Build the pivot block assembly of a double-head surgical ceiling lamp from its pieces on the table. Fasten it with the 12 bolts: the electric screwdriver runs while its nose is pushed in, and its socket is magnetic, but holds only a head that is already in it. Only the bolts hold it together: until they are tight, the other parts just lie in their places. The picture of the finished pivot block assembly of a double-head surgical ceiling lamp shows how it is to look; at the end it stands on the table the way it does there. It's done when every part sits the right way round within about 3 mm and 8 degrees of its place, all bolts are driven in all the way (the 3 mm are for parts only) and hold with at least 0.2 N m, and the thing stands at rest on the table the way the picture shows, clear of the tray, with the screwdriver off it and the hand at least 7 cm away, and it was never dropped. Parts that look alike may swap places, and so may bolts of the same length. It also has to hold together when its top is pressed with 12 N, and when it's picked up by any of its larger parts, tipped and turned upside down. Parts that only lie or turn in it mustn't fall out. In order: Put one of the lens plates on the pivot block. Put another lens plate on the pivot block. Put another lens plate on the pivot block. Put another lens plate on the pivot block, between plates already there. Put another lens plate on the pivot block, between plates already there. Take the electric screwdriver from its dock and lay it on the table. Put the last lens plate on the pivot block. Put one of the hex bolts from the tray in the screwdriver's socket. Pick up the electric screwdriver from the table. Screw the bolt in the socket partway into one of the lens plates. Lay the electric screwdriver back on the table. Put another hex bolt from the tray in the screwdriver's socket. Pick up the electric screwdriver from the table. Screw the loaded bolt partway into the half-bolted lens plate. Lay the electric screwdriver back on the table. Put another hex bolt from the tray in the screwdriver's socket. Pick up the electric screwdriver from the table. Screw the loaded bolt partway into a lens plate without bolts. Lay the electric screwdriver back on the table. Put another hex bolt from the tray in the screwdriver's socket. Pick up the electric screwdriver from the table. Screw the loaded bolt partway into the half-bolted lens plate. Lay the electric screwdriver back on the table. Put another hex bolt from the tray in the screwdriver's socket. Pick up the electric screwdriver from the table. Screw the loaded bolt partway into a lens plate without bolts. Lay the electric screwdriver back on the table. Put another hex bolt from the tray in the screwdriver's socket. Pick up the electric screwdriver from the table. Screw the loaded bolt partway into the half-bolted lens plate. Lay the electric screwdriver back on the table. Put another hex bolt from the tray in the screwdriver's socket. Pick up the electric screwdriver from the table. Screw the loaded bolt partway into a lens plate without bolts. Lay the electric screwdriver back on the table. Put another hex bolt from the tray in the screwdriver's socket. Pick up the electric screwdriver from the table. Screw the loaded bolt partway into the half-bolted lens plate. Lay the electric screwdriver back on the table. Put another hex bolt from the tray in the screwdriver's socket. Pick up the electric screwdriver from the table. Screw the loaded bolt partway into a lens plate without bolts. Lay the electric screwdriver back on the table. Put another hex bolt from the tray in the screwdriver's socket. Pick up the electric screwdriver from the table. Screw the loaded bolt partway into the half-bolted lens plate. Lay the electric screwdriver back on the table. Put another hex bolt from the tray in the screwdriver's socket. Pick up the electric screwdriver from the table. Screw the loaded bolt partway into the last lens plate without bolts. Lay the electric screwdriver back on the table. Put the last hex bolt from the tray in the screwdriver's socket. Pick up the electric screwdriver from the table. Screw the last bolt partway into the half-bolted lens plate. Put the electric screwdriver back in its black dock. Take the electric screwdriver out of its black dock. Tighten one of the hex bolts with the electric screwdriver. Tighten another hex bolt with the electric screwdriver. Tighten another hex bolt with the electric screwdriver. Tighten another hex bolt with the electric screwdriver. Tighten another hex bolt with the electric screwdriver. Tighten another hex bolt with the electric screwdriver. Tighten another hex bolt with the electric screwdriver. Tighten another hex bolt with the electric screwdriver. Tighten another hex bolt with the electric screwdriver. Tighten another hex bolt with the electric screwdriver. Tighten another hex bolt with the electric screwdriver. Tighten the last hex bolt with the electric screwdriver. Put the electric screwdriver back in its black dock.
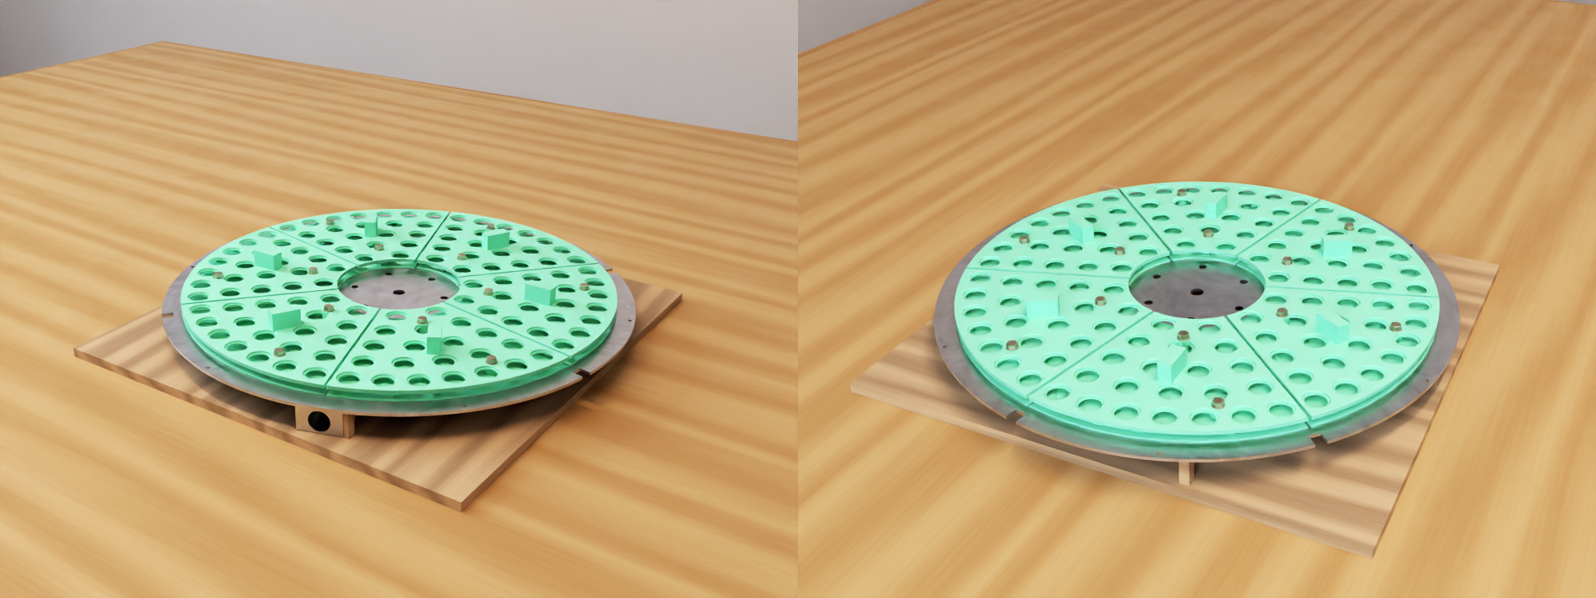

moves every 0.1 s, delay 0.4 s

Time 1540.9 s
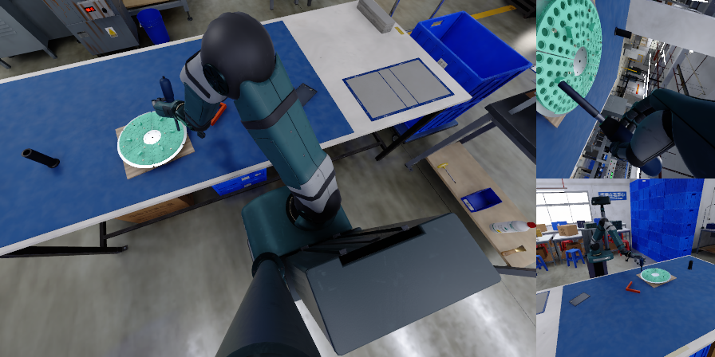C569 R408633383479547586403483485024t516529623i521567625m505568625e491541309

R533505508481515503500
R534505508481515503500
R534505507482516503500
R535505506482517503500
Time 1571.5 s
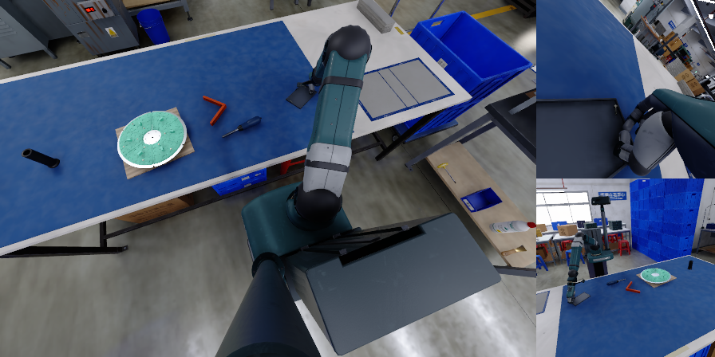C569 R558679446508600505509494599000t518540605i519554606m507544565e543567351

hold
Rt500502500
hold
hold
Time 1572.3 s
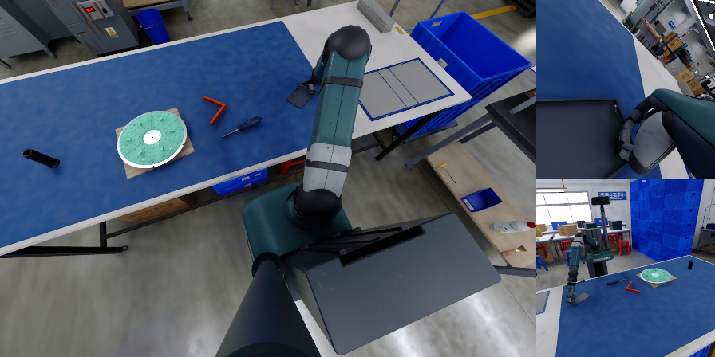C569 R558679446508600506509494599000t518541605i519552606m507545563e543567351

hold
R502501500
R504501499
R506501498500501500500
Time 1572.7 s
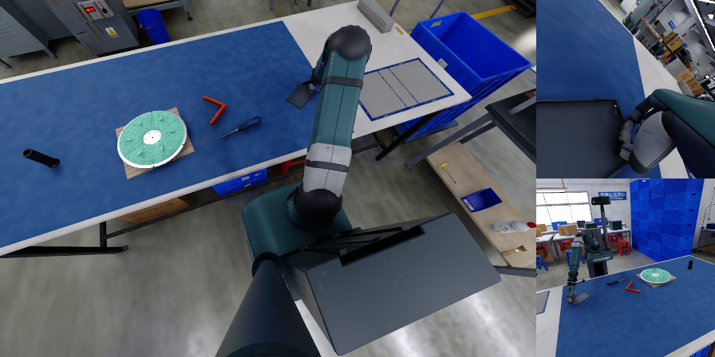C569 R558679446508600506509494599000t518541605i519552607m507545563e543567351

R506501498m500500501
R506501498500501500500
R507501499500501500500
R507501499500501500500
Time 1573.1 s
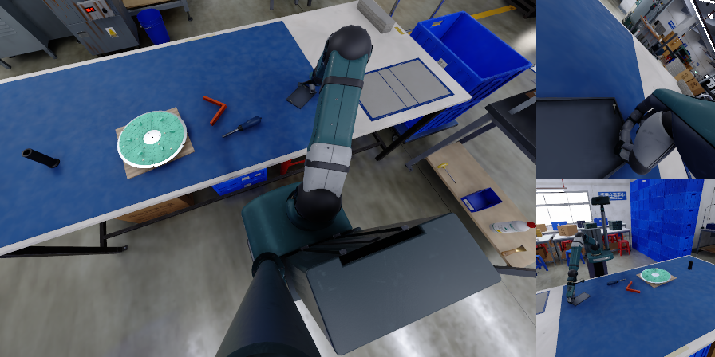C569 R559679445508600506510494599000t518541605i519552606m507545563e544567351

R499500501500500500500
R497501502
Rt500504498i500498499m500500499
hold
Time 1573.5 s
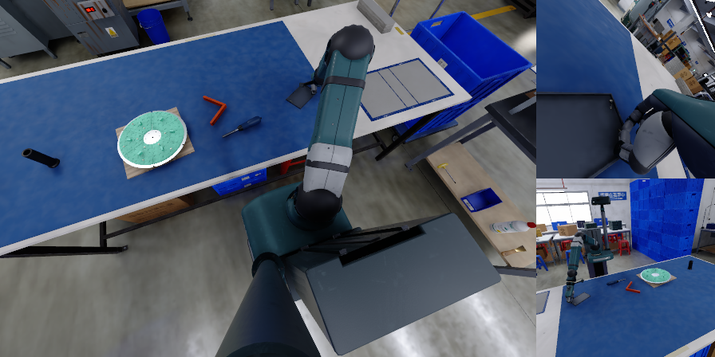C569 R561679445508600505511494599000t518540606i519552606m507545564e545567351

hold
hold
hold
R502500500501500500500
R505499500502501500500
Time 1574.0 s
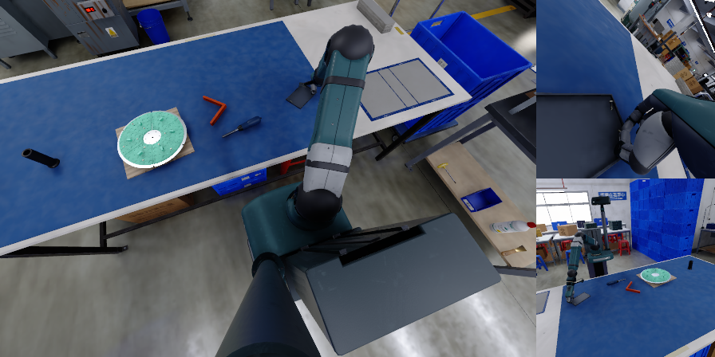C569 R560679445508600506511494599000t518540606i519552606m507545563e544567351

R506499499
R500500500500500500500
R498501502
hold
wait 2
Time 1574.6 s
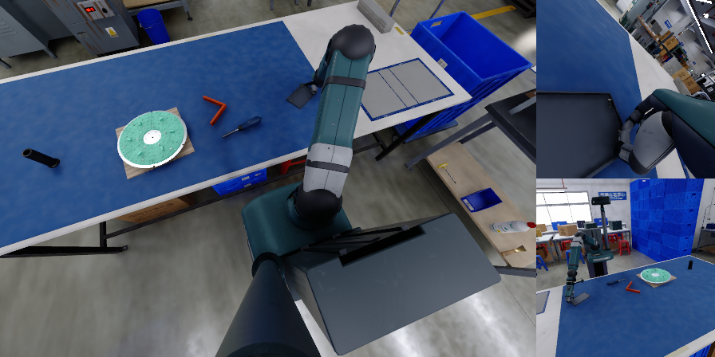C569 R561679444508599507512492599000t518540606i519551606m507545563e545566350

hold
hold
R502500501
R504499501
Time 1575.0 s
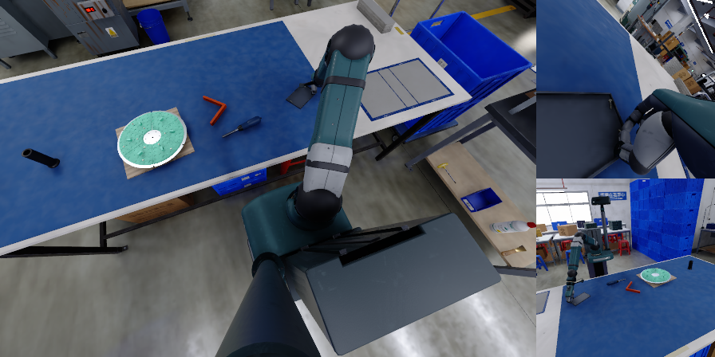C569 R561679445508599507511492599000t518540606i519551606m507545563e545566351

R505498501500501500500
hold
hold
hold
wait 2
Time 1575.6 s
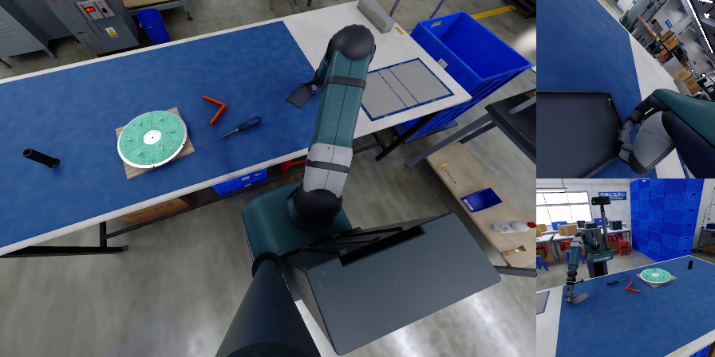C569 R561679445508599507512493599000t519540606i519551606m507545563e545566350

R501500501t500503499i500501500m500500502
Rt499499500i499504501m500497504
Rt499496500i499507501m500499509
R501499501t499495500i499507501m500499506
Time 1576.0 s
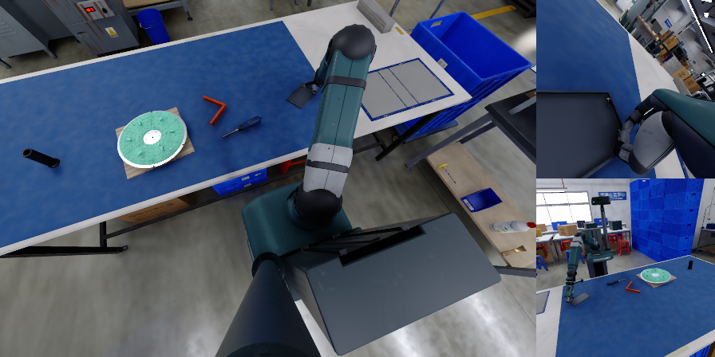C569 R562679445508599507512493599000t519540606i519551606m507545563e545566350

R500497500t499496500m500500504
R500493500m500500502
R501488498m500500502
R503483496m500500502
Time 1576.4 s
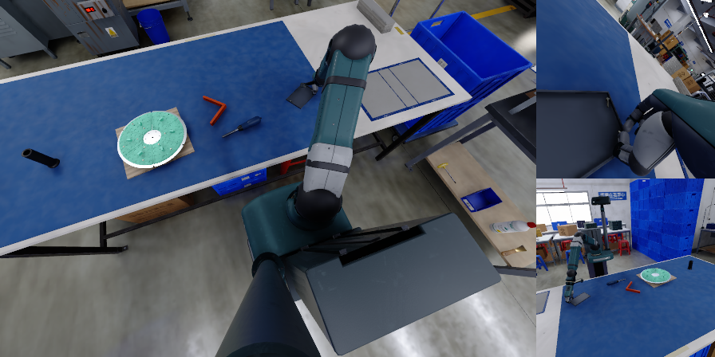C569 R562679445508599507512492599000t518537606i519556607m507543569e545566350

R505484495500501500500i500499500m500500502
R507489494t500501500m500501502
R505494496500501500500
R502498498
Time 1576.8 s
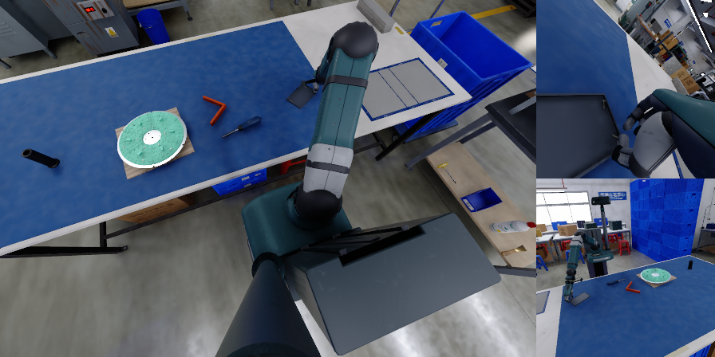C569 R562675444508599507512492599002t517534606i518560608m507543572e545565349

hold
hold
hold
hold
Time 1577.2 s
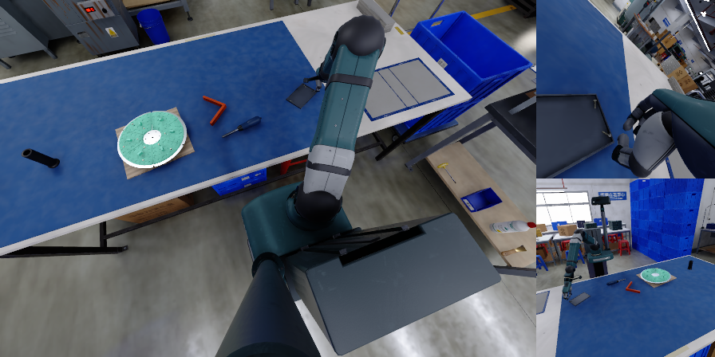C569 R564671442508599507514492599001t517535606i518559608m507543574e545561346

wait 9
R500498500t500492500i499508500
R500492499498501501500t499482502i498515500
R499488497496501502500t498482508i496527513
R498490494490503504500t499478515i498528517
R497495491485504506500t500479515i499520514
R497499490483505507500t502483510
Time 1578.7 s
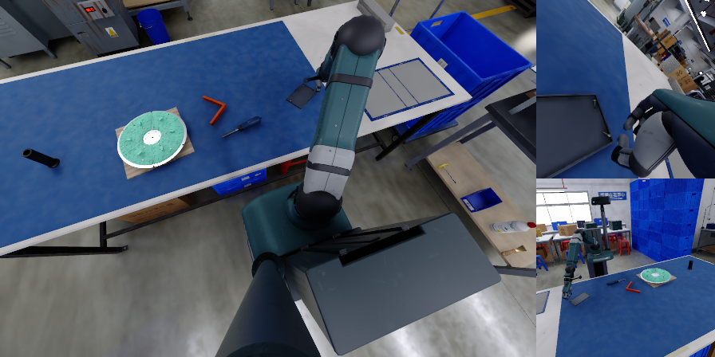C569 R564670442508599506514493599006t517532606i518563608m507544574e546560346

R497503490485505506500t500491504i500502501
R498508493490503504500
R498512497494502502500t498500500
R499511499
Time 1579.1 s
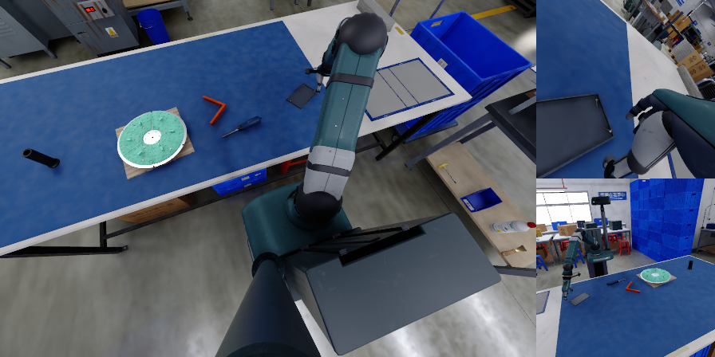C569 R563667439501600490518509598049t516505622i515593625m507544574e545559345

R499509500
R500504500
hold
hold
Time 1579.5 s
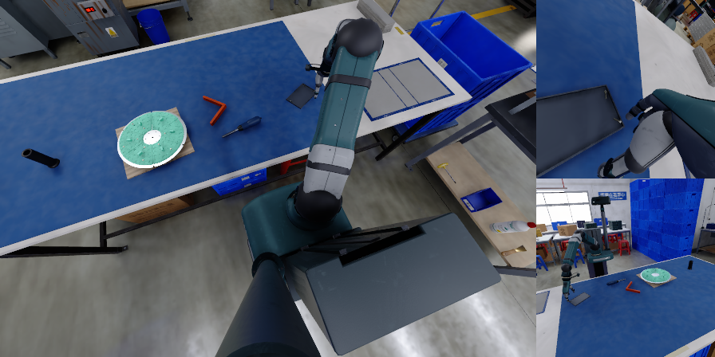C569 R562671436495597477522523595054t515500624i515594625m507544574e546563348

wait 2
R499500499
R498499498
R497498496500499500500
R497499495
R498500495
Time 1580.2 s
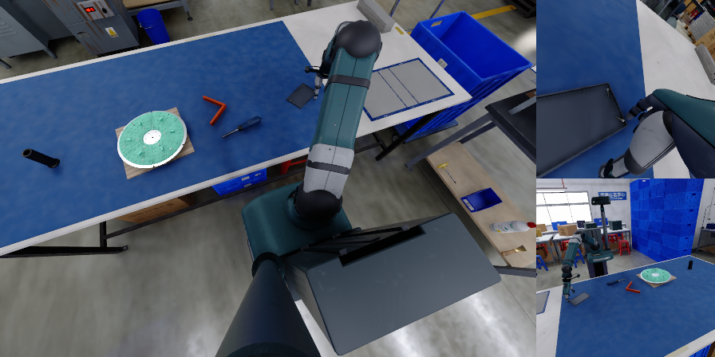C569 R562672436495597477522523595054t515500624i515594625m507544574e546564348

R499501495
R499501493i501499500
R499501493
R499501493
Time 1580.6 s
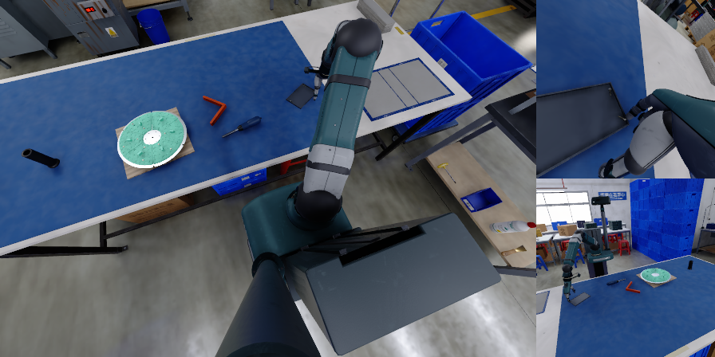C569 R561672434495597478521523595054t515500624i515595625m507544574e545562347

R498501493i501493502
R500500501i501490502
Ri501487503
R500501502i501488502
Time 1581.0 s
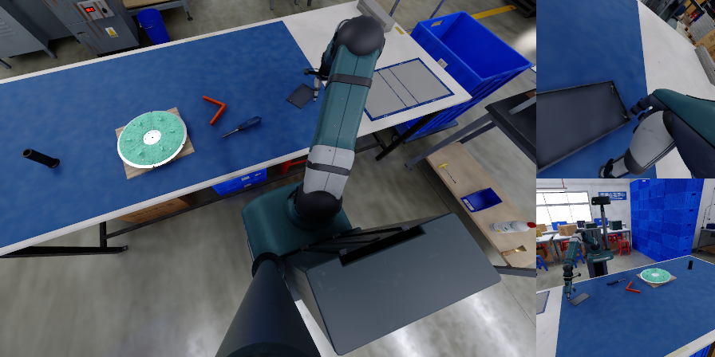C569 R560672432495597478521523595057t515500624i515600624m507544574e545561346

Ri501489502
Ri501489502
hold
Ri501488501
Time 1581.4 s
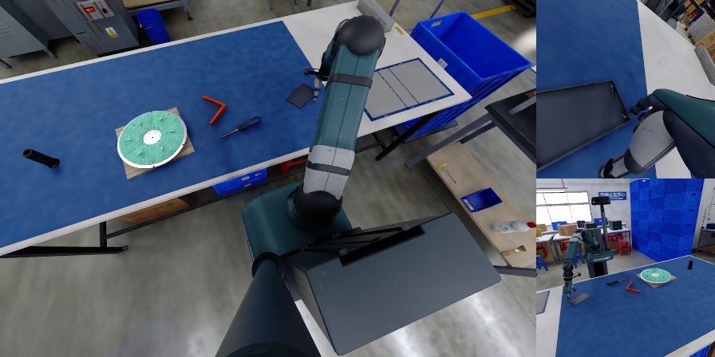C569 R561672432495597478521523595056t515500624i515598625m507544574e545561346

R499499498i501488501
R500495498
R499489500501500500500i502489501
R500484503504499499500i501500500
R501490507509497496500i500507499
R502499511516495494500t500503500i499505498
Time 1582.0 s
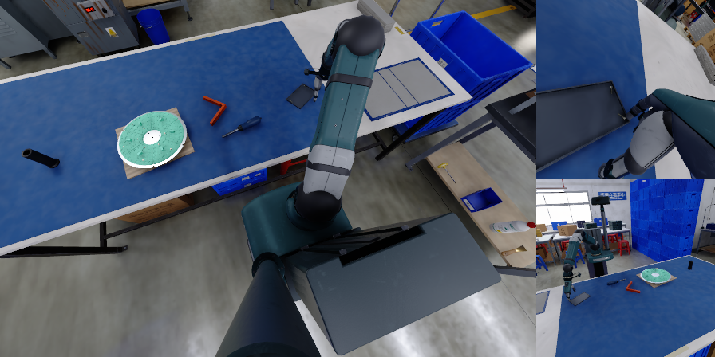C569 R561671432495597478521522595054t515500624i514595625m507544574e545561346

R502507512517495493500t500508496i499493487
R502509514515495494500t500512488i500488482
R502509513510497496500t501513483i501489484
R502508511505499498500t501510486i501491492
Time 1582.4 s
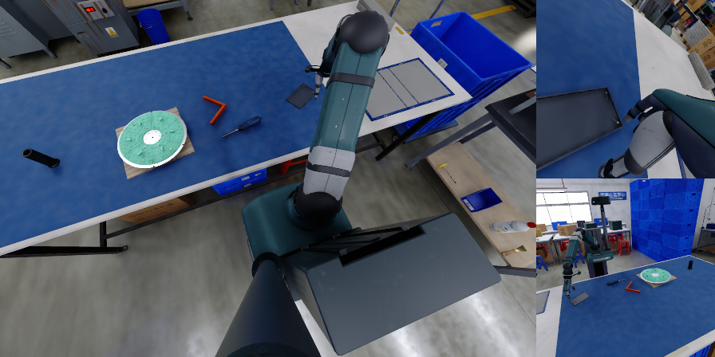C569 R561667434498599484520516597051t515500624i516588626m507544574e545557344

R502504507t501511492i501490499
Rt501510497i502488500
Rt501512499i501488500
Ri501495500
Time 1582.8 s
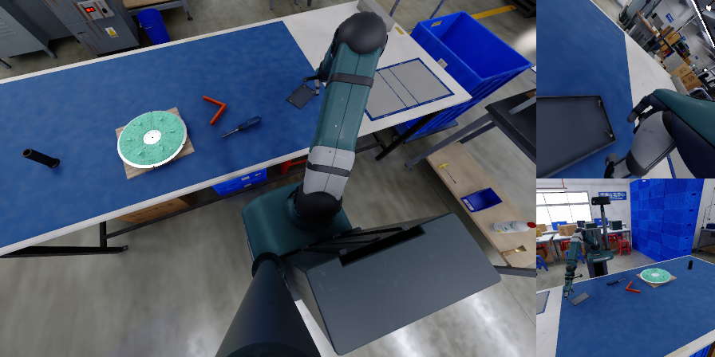C569 R562670440507600504514495599033t516512614i516578609m507544574e545559345

Ri500495500
Rt500505500
Rt500502500i500498499
Rt500501498i501493497m500500498
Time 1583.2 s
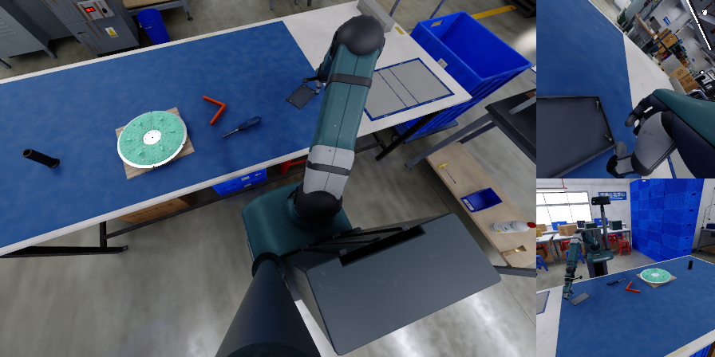C569 R563671442508600506514493599015t517525607i518565608m507544574e545560346

Rt501507495i502488494m500500497
Rt501512493i503485492m500500497
Ri502491495m500500497
Rt499497503i498509505m499500502
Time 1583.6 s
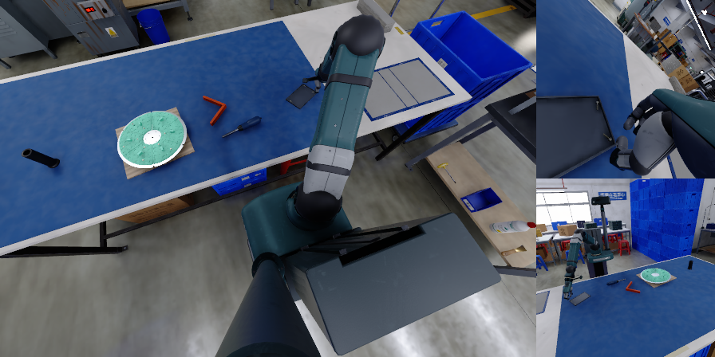C569 R563671442508600506514493599005t517532607i518561608m507544574e545560346

Rm499500503
Rt500496503
Rt500498502
hold
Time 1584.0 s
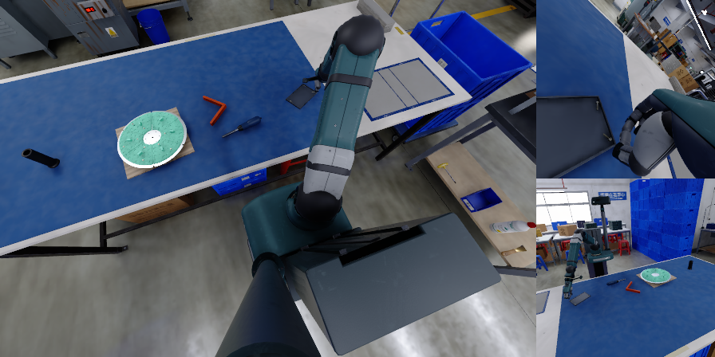C569 R563671442508600506514493599000t518538602i520550603m507544571e545560346

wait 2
R499502500501502502500
R497506500502507506500
R495509500503512510500
R494511500503515513500
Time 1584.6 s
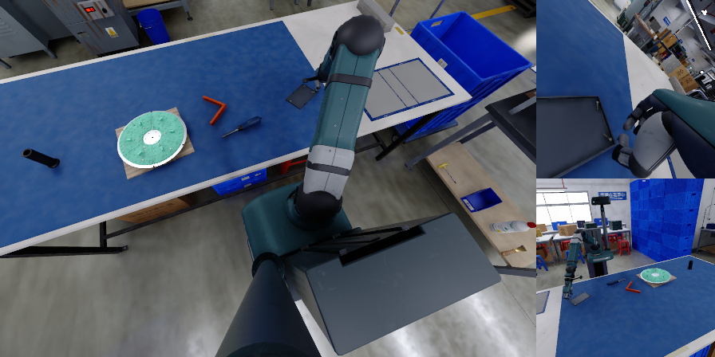C569 R563671442507600506514493599002t517535606i518559608m506544574e545560346

R495513500503513512500
R498514500502508507500
R499512500501503503500
R500510500500501501500
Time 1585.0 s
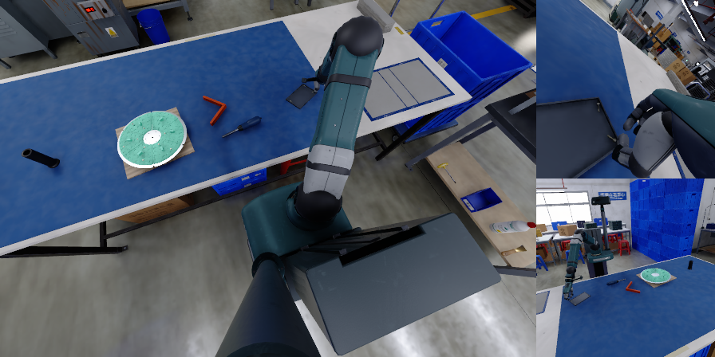C569 R562673442500600508523492597002t517535606i518559608m506544574e545561347

R500506500
R500504499
hold
Ri499502502
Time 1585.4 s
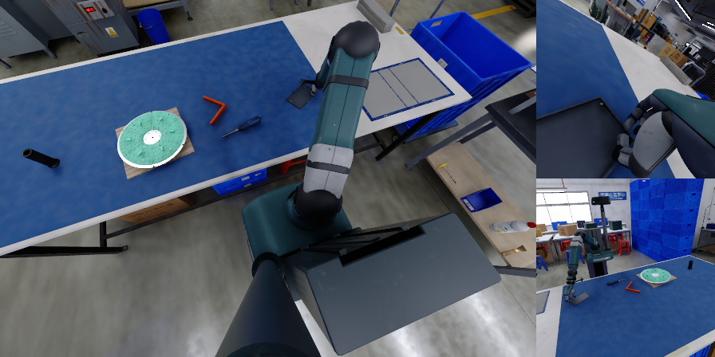C569 R560678442490599512537493593002t517535606i518559608m506544574e545564349

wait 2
Ri499502503
hold
Ri499501502
R500505499t500503499i500499500m500500499
R500502499t501505498i501497499m500500497
hold
R500502499t500503499m500500497
R500505499i500499500m500500497
Rm500500497
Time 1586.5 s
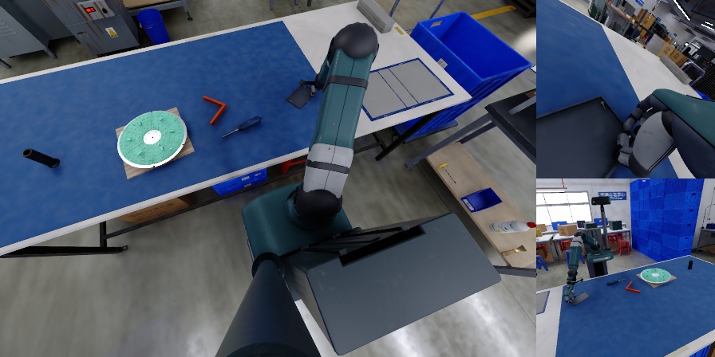C569 R560679442490599512537492592000t518536606i519558606m506544573e546565350

R500502499t500501500i500499500m500500497
Rm500500497
Rt500501500i500499501m500500497
Rm500500497
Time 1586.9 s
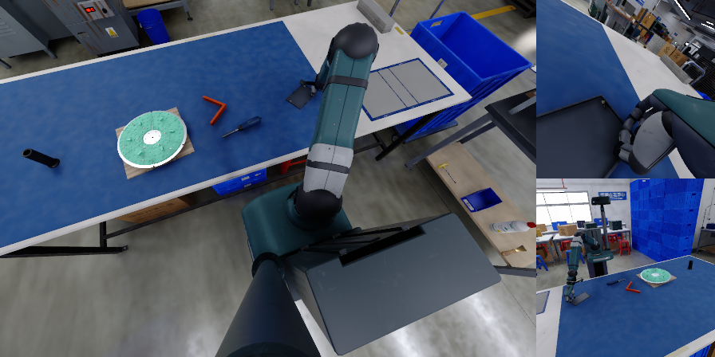C569 R560680442490599512537492592000t518540604i519555605m506544569e546565350

hold
Rm500501499
hold
Rm500500501
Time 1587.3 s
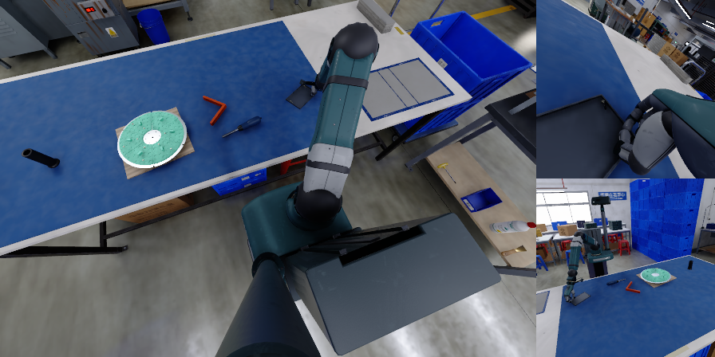C569 R560680442490599512537493593000t519540605i519555605m506544566e546565350

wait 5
R501501499
R503501499
R505500499500501500500
R506500499t499502500
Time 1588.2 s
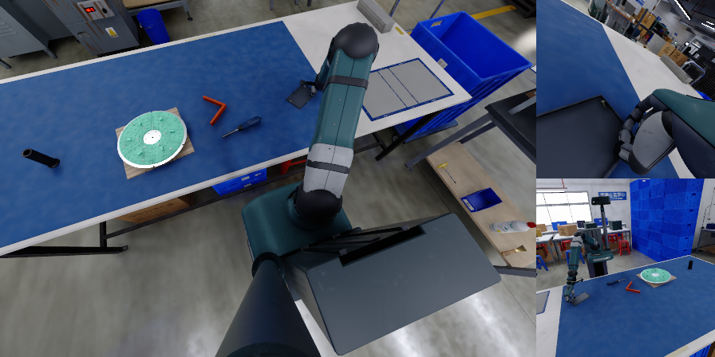C569 R560680442490599512537493593000t519540605i519554606m506544565e546565350

R506500498i500499500
R506500498500501500500t500502499i500499500m500501499
R507500499t500502499m500501498
R505503499
